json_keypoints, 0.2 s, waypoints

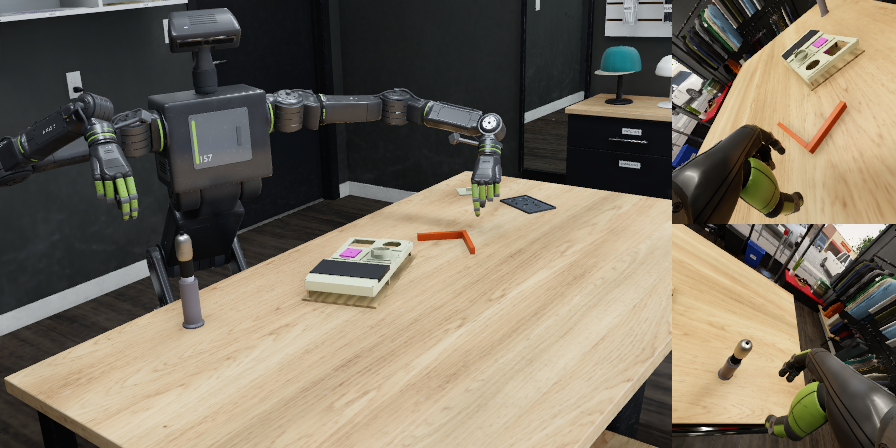R 432 -338 263, 0 -1 -100, 100 0 0, 56, tips 15 11 124, 24 82 126, 6 82 126, -9 40 66, -21 39 59. L 423 597 76, 1 0 -100, -68 73 -1, 39, tips 15 -10 124, 16 -84 126, 6 -44 74, -10 -40 66, -21 -39 59. Base. Camera 2023 -650 731, -84 43 -32, 47 88 -6
{"right": {"points": [432.1, -337.8, 382.6, 393.9, -338.3, 262.6, 470.0, -338.5, 262.6], "thumb": [15.2, 11.1, 124.5], "index": [23.8, 82.3, 125.8], "middle": [6.3, 82.2, 125.8], "ring": [-9.4, 40.3, 66.0], "little": [-20.9, 39.4, 59.4]}, "left": {"points": [421.8, 597.2, 195.7, 402.9, 618.4, 75.4, 443.0, 574.9, 76.0], "thumb": [15.2, -9.6, 124.4], "index": [15.5, -84.0, 125.5], "middle": [6.2, -43.6, 74.1], "ring": [-9.6, -40.2, 66.4], "little": [-21.3, -39.2, 59.4]}, "base": [0.0, 0.0, 0.000]}

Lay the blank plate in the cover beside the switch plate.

{"right": {"points": [431.0, -336.0, 383.6, 392.8, -336.7, 263.6, 469.3, -337.0, 263.6], "thumb": [15.2, 11.4, 124.5], "index": [23.8, 82.4, 125.8], "middle": [6.2, 82.4, 125.8], "ring": [-9.5, 40.3, 66.0], "little": [-21.6, 39.4, 59.5]}, "left": {"points": [420.8, 598.7, 195.1, 402.0, 619.6, 74.7, 442.3, 576.0, 75.5], "thumb": [15.1, -9.4, 124.4], "index": [15.6, -84.1, 125.5], "middle": [6.2, -43.6, 73.9], "ring": [-9.6, -40.2, 66.5], "little": [-21.2, -39.5, 59.5]}, "base": [-16.7, 29.0, 0.107]}
